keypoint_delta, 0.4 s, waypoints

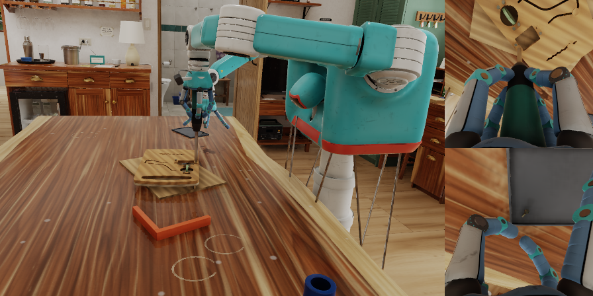R -51 372 1457, 0 100 0, 9 0 100, 7, tips 0 -10 111, 93 0 111, 0 10 111, -92 0 112. L -65 221 1024, -1 100 -1, -98 -1 -20, 24, tips 0 19 122, 17 0 122, 0 -19 123, -21 0 123. Base. Camera 1166, 1 30 95, 100 -5 0

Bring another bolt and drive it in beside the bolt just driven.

R500500500501500505500500496t500500500i503500497m500500500r496500496 L501496499514500504486500498t498472481i468501476m491538472r539501471 B500500500
